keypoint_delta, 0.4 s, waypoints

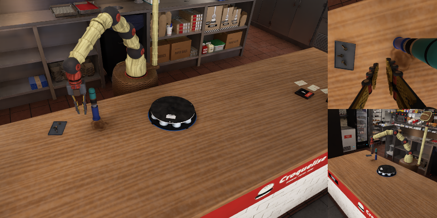R -431 871 1106, 1 100 0, 96 -1 26, 20. Base. Camera 988, 2 61 79, 100 -3 0

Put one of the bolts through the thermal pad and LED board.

R444554484502499492496499508
